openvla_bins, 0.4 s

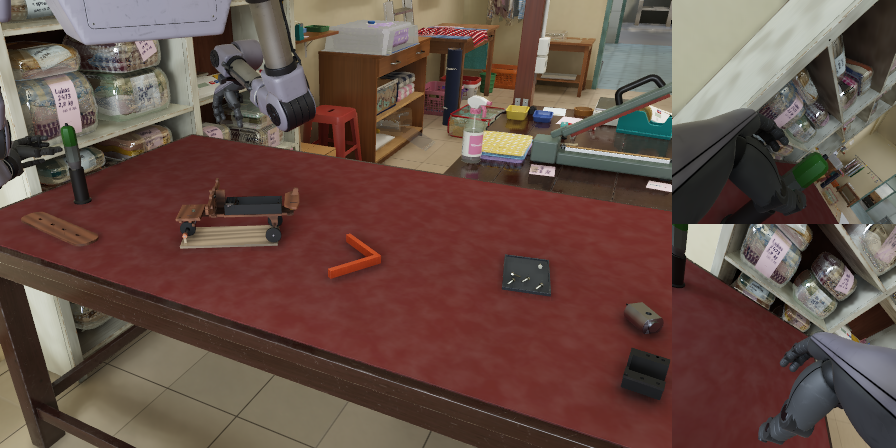R -309 -303 1652, 5 87 48, -70 -31 64, 80, tips 15 -1 125, 25 92 126, 5 95 125, -11 40 66, -27 38 60. L -760 -208 1509, 68 -28 68, 73 33 -60, 66, tips 15 -6 125, 24 -87 126, 5 -87 125, -14 -88 121, -37 -87 109. Base. Camera 1391, -1 -90 -43

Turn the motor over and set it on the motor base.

145 149 192 146 83 91 161 128 138 128 127 122 128 128 122 128 128 128 126 128 128 127 112 136 87 77 111 183 175 128 128 128 128 128 128 128 128 128 128 128 128 128 128 128 128 128 128
